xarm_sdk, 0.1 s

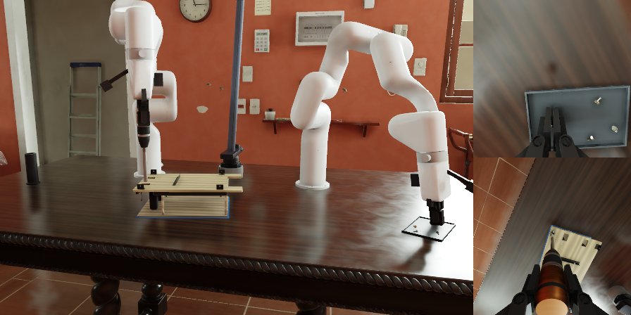R 516 -123 289, 1 0 -100, -86 -51 -1, 34. L 402 673 30, 9 14 -99, 85 -52 0, 2. Camera 1505 368 386, -96 -22 -19, -22 97 1
right.set_servo_cartesian([516.1, -122.7, 288.9, -179.6, -0.4, -59.2])
right.set_gripper_position(324)
left.set_servo_cartesian([402.2, 673.4, 29.9, 179.8, -9.7, 58.7])
left.set_gripper_position(20)

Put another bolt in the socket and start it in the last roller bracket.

right.set_servo_cartesian([515.7, -120.7, 293.9, -179.6, -0.4, -59.2])
right.set_gripper_position(227)
left.set_servo_cartesian([402.1, 673.4, 34.8, 179.8, -9.8, 58.8])
left.set_gripper_position(0)
